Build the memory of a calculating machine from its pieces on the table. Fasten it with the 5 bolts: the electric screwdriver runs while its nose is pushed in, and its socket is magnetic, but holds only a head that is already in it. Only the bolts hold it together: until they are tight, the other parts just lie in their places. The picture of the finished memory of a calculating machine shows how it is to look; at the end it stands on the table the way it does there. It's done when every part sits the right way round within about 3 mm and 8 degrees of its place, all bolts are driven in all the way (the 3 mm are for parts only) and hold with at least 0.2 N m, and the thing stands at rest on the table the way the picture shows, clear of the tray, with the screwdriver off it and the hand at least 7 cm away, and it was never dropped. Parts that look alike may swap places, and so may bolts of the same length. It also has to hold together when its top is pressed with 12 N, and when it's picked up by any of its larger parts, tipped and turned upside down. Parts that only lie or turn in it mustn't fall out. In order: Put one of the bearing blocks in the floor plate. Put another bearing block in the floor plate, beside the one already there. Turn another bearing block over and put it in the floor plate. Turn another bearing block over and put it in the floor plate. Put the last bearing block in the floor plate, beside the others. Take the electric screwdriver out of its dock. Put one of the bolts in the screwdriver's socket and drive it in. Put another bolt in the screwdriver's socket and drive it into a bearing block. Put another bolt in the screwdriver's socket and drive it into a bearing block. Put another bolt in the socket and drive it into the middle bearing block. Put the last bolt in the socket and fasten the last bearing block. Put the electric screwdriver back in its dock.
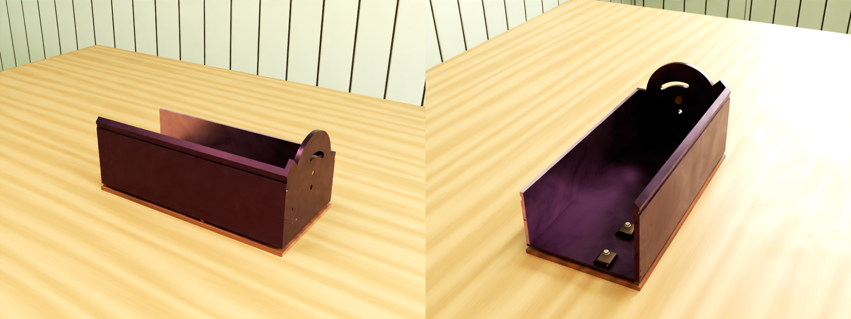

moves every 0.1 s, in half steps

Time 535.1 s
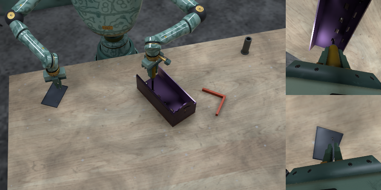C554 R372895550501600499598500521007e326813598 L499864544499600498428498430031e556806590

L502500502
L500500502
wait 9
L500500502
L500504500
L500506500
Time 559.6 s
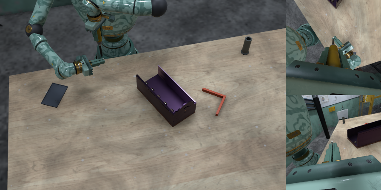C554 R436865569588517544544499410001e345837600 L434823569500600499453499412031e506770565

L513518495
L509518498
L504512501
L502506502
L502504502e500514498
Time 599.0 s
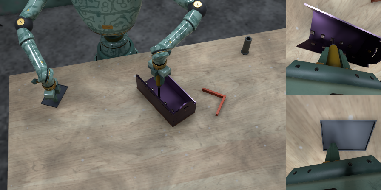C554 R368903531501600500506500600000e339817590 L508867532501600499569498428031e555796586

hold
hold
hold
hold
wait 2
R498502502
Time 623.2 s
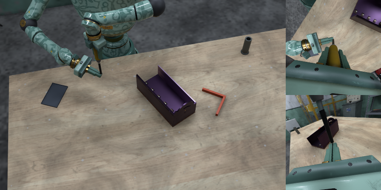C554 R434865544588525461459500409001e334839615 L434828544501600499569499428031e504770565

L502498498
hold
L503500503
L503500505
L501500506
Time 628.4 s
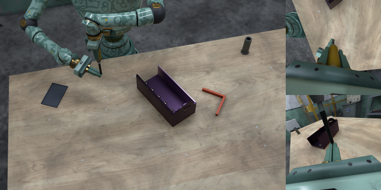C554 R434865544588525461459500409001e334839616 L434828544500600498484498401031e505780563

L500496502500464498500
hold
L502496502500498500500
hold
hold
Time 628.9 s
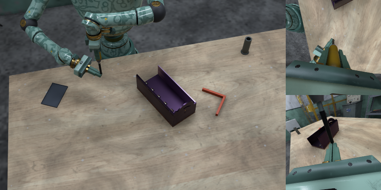C554 R434865544588525461459500409001e334839615 L434828544500600498500498400031e505778563

hold
hold
hold
hold
hold
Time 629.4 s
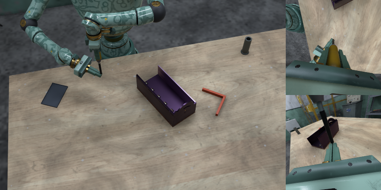C554 R434865544588525461459500409001e334839615 L434828544500600498500498400031e505778563

hold
hold
hold
hold
hold
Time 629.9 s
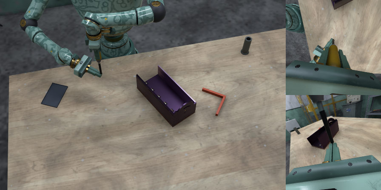C554 R434865544588525461459500409001e334839615 L434828544500600498500498400031e505778563

hold
hold
hold
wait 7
R500500500500500500515
R500500500500500500507
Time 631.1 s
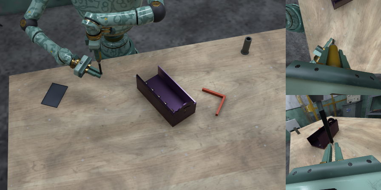C554 R434865544588525461459500409017e334839615 L434828544500600498500498400031e505778563

hold
R502498502 L500498500
R499498504 L500496500
R488498508 L500484502
R473500512500500502500 L502468502
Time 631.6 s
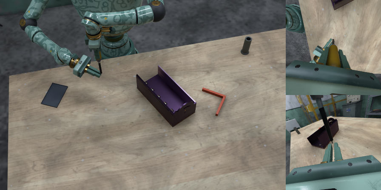C554 R433865545588525461459500409007e333839616 L434826544500600498500498400031e504777564

R456504521503498507500 L509454498
R445506527507498514500 L520450492
R431512534511500525500 L542468485
R419516539515500536500 L567490476
R415518542517500543500 L589508471e570522507
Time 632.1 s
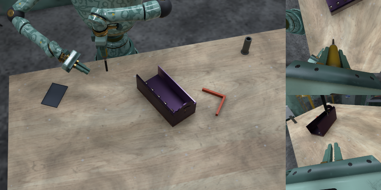C554 R417868552583543463460499408007e320825619 L443819541500600498500498400031e512772565

R414516544519500543500 L598516466
R412516544521500544500 L602520465
R411516542521500546500 L600520465
R409518541521498546500 L600518463
R406520545521498544500 L603518461
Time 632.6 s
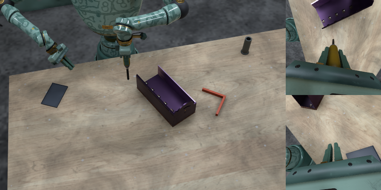C554 R391873564555580476460499408007e310809624 L472825530500600498500498400031e531779569

R406518547519500543500 L603516461
R406518547519500545500 L603518461
R404518544521500546500 L603518461
R406516545521500546500 L601520459
R413512540519498541500 L601520461
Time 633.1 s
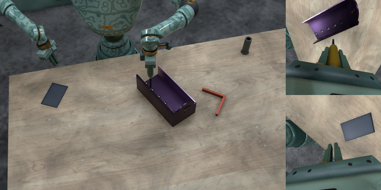C554 R366878576519598491460499408007e306801629 L500830519500600498500498400031e543785576

R422508536516498536500 L601522461
R439506527514500530500 L594534464
R457504519509500523500 L585548466
R477504511505500513500 L565562474
R491502504 L543574481
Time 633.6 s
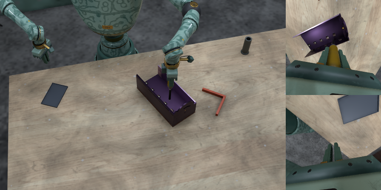C554 R354880581500600499460499408007e305799630 L521841511500600499500499400030e547792579

L523580491
R500498500502500500500 L509578498
L500560500
L498540502
L498518502
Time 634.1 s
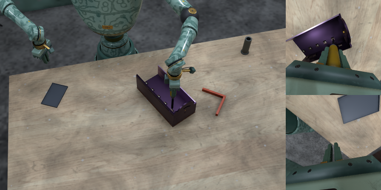C554 R354880581500600500460500408007e305800630 L524859509501600498500498400031e546801580

L498504502
hold
hold
R500500502
hold
hold
hold
L500498500
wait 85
L502500500
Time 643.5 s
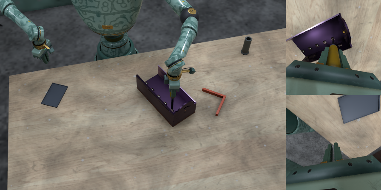C554 R354880581500600500460500408007e305800630 L524860509501600498500498400031e546801580

L502504500
L502506500
L502504500
hold
L500500502
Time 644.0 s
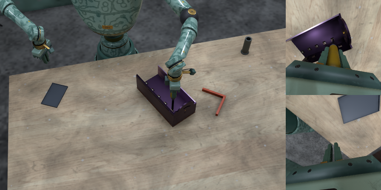C554 R354880581500600500460500408007e305800630 L525862509501600498500498400031e545802580

L500500502
L500500502
hold
L498498502
L500498500
L500498498
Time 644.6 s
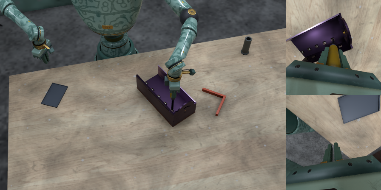C554 R354880581500600500460500408007e305800630 L525862509501600498500498400031e545802580

L502498498
L502498500
L501498504
hold
L497498503
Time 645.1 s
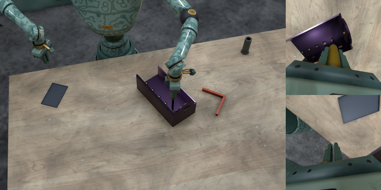C554 R354880581500600500460500408007e305800630 L525863509501600498500498400031e545802580

hold
L498498502
L500498500
L500500500
L500502502
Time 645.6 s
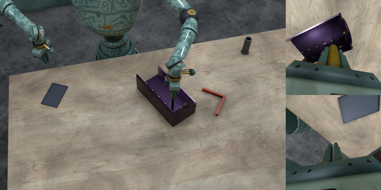C554 R354880581500600500460500408007e305800630 L524863509501600498500498400031e545803580

hold
L500500500
hold
hold
hold
hold
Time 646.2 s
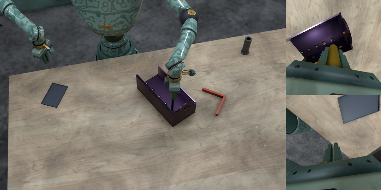C554 R354880581500600500460500408007e305800630 L524864509501600498500498400031e545803580

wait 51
L502498502
hold
hold
L499498504
hold
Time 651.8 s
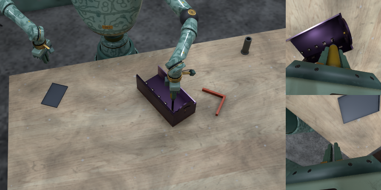C554 R354880581500600500460500408007e305800630 L525864509501600498500498400031e545803580

L498500502
hold
L498498500
L500498500
L502498500
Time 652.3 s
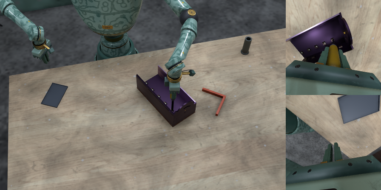C554 R354880581500600500460500408007e305800630 L524864509501600498500498400031e545803580

L502498502
hold
L500498502
L500500502
hold
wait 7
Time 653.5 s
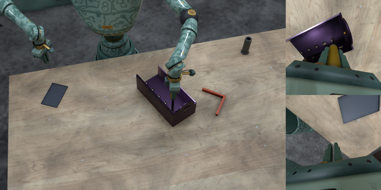C554 R354880581500600500460500408007e305800630 L525864510501600498500498400031e545803580

hold
L500504500
L500506500
L500508502
L500508502
L500508500
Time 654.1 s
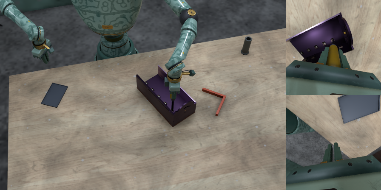C554 R354880581500600500460500408007e305800630 L525865510501600498500498400031e545804580

L500508500
L500510502
hold
L502508502
L502510502
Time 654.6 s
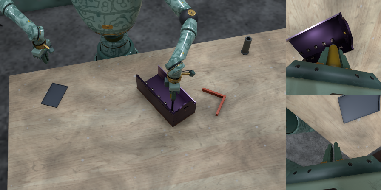C554 R354880582500600500460500408007e305800630 L524865509501600497500497400031e545804580

hold
hold
L502510502
hold
L500510502
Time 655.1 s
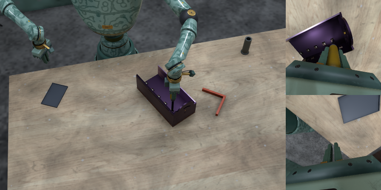C554 R354880582500600500460500408007e305800630 L524866509501600497500497400031e545804580

hold
hold
L502510502
hold
hold
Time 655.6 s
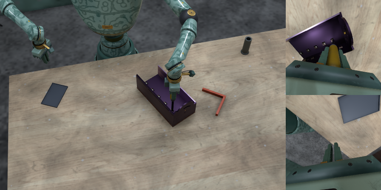C554 R354880582500600500460500408007e305800630 L524866509501600497500497400031e545804580

Le491534502
hold
L502512502
hold
hold
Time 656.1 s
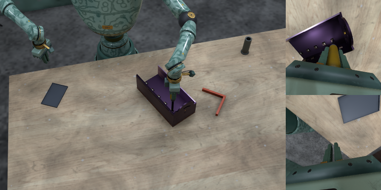C554 R354880582500600500460500408007e305800630 L524866509501600497500497400031e544808580

hold
hold
hold
L500510502
hold
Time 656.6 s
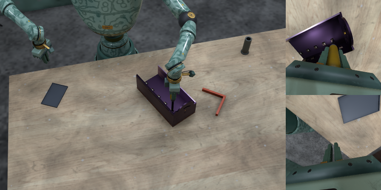C554 R354880582500600500460500408007e305800630 L524866509501600497500497400031e544808580

hold
L502510502
hold
L502510502
hold
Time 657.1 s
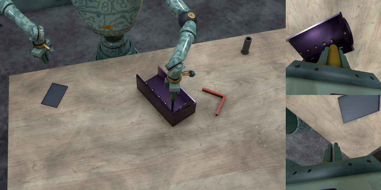C554 R354880582500600500460500408007e305800630 L525866509501600497500497400031e544808580

L500510502
hold
hold
L502510502
hold
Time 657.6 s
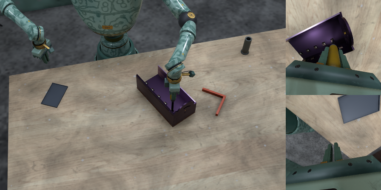C554 R354880582500600500460500408007e305800630 L524866509501600497500497400031e544808580

hold
L500510502
hold
hold
L502510502
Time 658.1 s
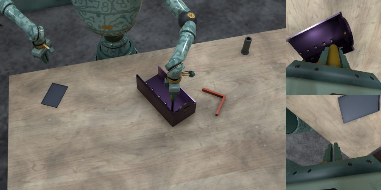C554 R354880582500600500460500408007e305800630 L524867509501600497500497400031e544808580

hold
hold
L500510502
hold
L500512502
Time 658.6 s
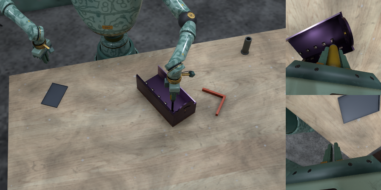C554 R354880582500600500460500408007e305800630 L524867509501600497500497400031e544808580

hold
hold
hold
hold
hold
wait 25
